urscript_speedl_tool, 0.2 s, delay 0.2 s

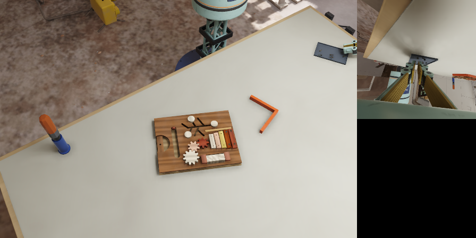R 784 1063 1091, -85 47 26, -29 0 -96, 9. Base. Camera 1103, -1 83 55, 100 1 0

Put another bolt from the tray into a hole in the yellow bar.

speedl(in_tool([0.020, -0.005, 0.012, 0.00, 0.00, 0.00]), a=5)
rq_move(241)
set_base([0.000, 0.000, 0.00])
